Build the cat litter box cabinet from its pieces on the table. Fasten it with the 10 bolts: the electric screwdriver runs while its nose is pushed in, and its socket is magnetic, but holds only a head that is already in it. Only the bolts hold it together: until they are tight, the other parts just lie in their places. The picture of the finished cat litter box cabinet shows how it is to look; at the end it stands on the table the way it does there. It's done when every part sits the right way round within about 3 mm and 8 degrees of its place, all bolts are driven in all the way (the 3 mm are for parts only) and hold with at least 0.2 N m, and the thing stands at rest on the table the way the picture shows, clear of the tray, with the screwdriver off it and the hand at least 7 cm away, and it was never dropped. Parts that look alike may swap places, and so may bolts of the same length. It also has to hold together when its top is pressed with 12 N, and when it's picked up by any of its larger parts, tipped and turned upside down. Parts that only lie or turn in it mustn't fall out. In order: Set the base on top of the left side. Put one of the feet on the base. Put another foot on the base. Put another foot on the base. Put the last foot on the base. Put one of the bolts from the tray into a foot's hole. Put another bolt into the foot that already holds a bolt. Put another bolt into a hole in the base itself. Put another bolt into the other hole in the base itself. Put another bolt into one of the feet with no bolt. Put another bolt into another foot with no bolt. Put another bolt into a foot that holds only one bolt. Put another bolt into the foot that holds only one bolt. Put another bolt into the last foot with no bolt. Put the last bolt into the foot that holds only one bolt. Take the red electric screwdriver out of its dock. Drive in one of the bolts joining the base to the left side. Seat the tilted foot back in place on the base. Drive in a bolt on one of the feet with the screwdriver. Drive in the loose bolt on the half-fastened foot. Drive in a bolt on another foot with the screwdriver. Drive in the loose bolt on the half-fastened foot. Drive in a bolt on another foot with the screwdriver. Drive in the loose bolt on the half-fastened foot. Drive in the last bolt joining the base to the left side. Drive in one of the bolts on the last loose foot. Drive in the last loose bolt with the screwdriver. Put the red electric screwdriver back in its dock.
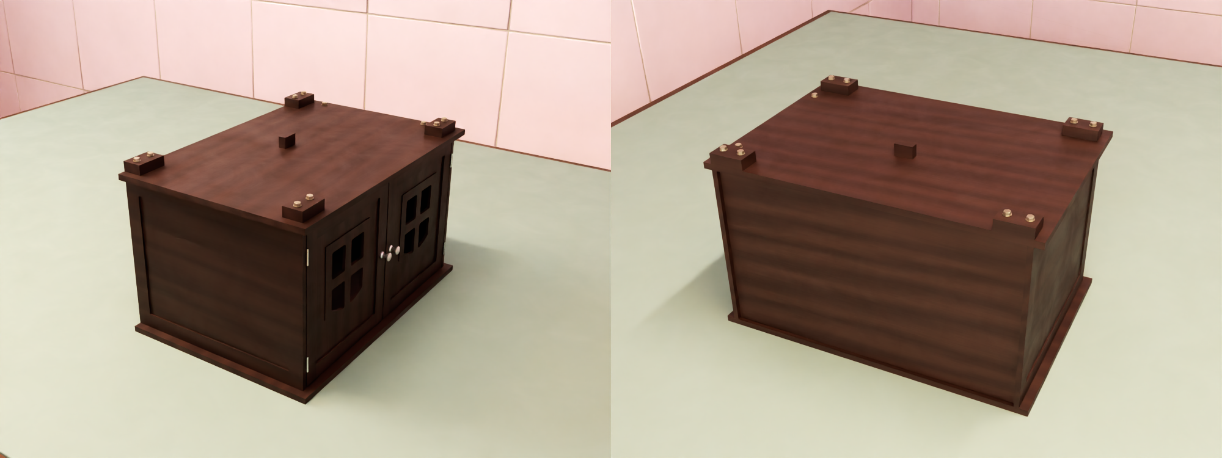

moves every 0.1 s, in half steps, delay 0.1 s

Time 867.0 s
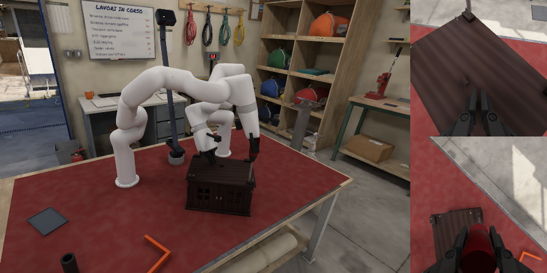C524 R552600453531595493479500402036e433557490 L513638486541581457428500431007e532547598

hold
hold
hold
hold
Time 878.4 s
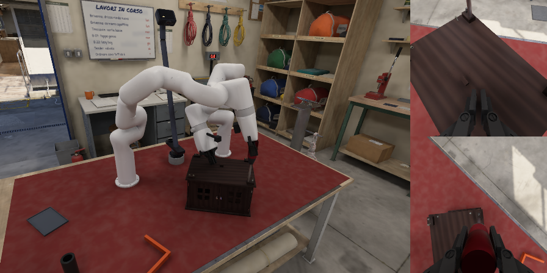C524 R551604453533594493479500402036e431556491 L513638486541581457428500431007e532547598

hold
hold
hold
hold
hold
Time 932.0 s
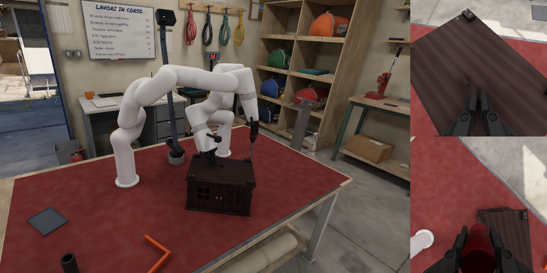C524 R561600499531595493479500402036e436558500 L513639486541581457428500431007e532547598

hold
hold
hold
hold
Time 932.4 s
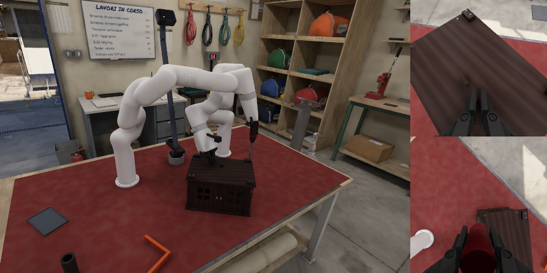C524 R561600499531595493479500402036e436557500 L513639486541581457428500431007e532547598

hold
hold
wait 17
R499504502
R499510502
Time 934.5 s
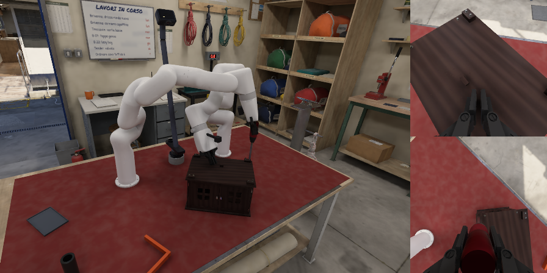C524 R561600499531595493479500402036e436557500 L513639486541581457428500431007e532547598

R499516502
R499520502
R499520502
R499520502
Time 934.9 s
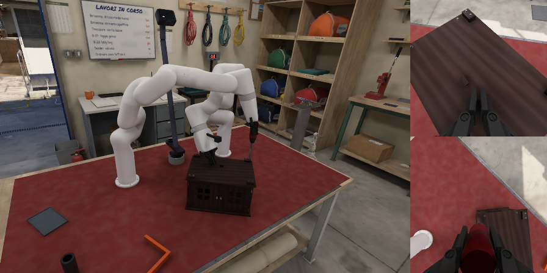C524 R561601499532594492479499402036e436557500 L513639486541581457428500431007e532547598

hold
hold
hold
hold
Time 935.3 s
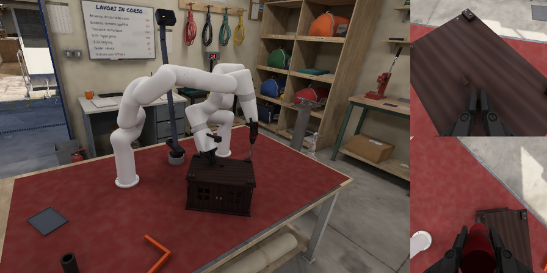C524 R561602498532594492479499402036e435557500 L513639486541581457428500431007e532547598

hold
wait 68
R499504504
R499490504
R501476506
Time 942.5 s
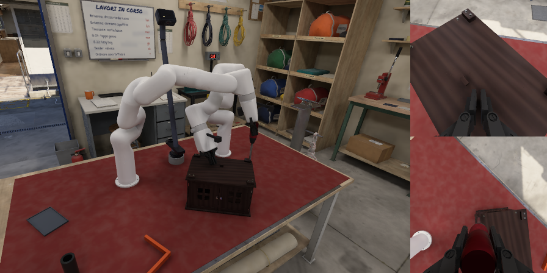C524 R561601498532595493479499402036e436557500 L513639486541581457428500431007e532547598

R502466504
R497468501
R490490501
R488510499
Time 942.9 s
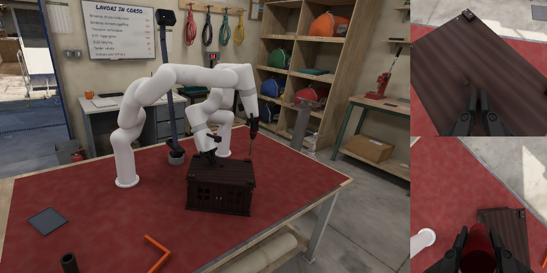C524 R560597499531595494479500402036e436557500 L513639486541581457428500431007e532547598

hold
hold
hold
hold
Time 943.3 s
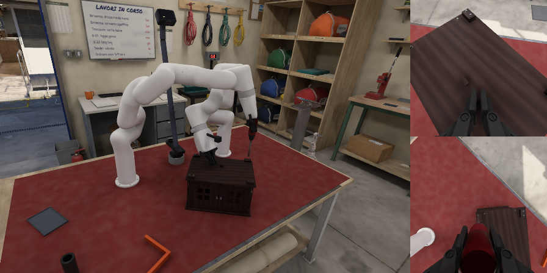C524 R560598499531595493479500402036e435557500 L513639486541581457428500431007e532547598

hold
hold
hold
hold
R500498500
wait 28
R504500501
R509504501
R511508502
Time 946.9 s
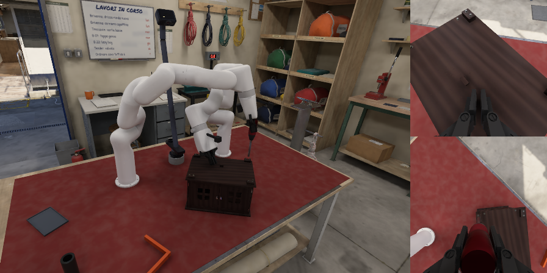C524 R560598499531595493479500402036e436557500 L513639486541581457428500431007e532547598

R510508499
R507506500
R503506499
hold
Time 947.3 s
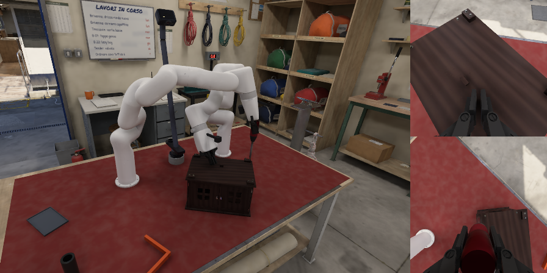C524 R562600499531595493479500402036e437558500 L513639486541581457428500431007e532547598

R499502502
hold
R497500501
hold
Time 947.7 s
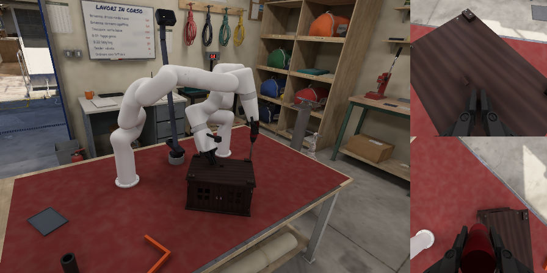C524 R562601499531595493479500402036e437558500 L513639486541581457428500431007e532547598

R497498501
hold
hold
hold
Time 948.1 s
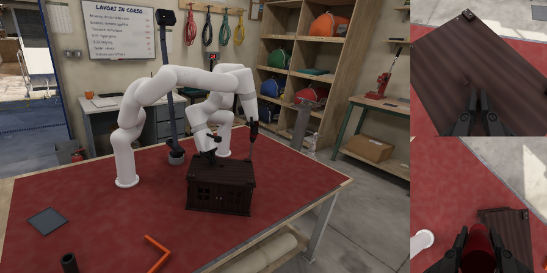C524 R562601499531595493479500402036e437558500 L513639486541581457428500431007e532547598

hold
hold
hold
hold
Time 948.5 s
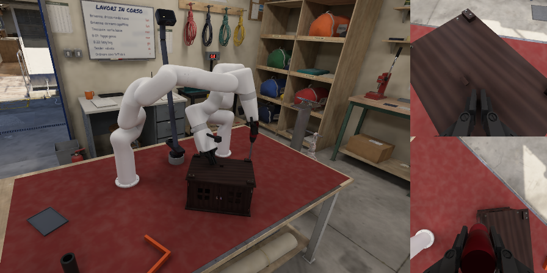C524 R562601499531595493479500402036e437558500 L513639486541581457428500431007e532547598

hold
hold
hold
hold
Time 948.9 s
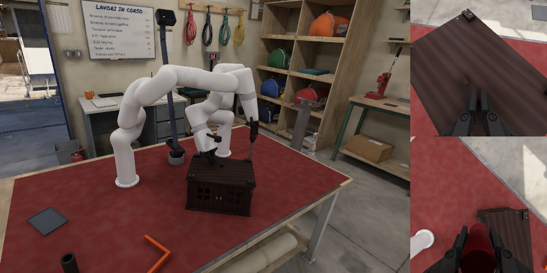C524 R562601499531595493479500402036e437558500 L513639486541581457428500431007e532547598

hold
hold
hold
hold
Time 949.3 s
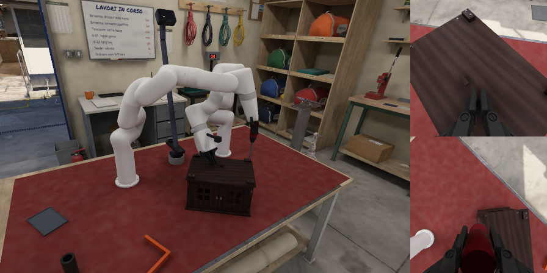C524 R562601499531595493479500402036e437558500 L513639486541581457428500431007e532547598

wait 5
R498502499
R498510499
R498518499
R498524499
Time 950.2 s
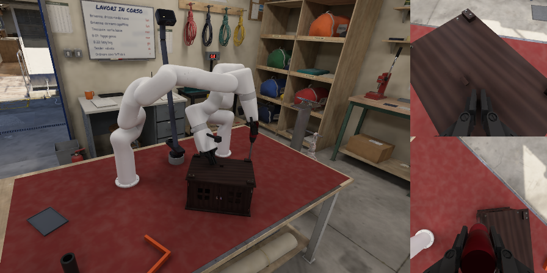C524 R561601499532595493479500402036e436557500 L513639486541581457428500431007e532547598

R498524499
R498522499
hold
hold
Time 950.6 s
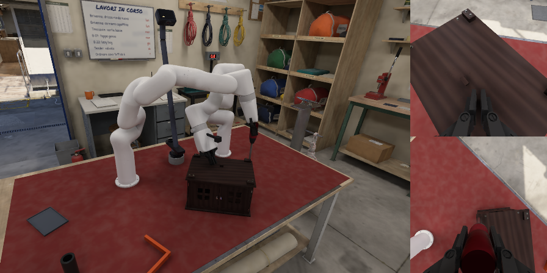C524 R561602499532594493479500402036e435557500 L513639486541581457428500431007e532547598

hold
R500518500
hold
hold
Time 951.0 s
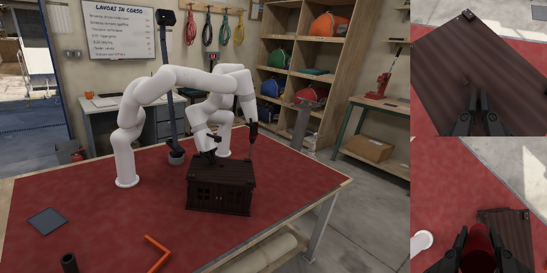C524 R561602499532594493479500402036e436557500 L513639486541581457428500431007e532547598

hold
hold
hold
hold
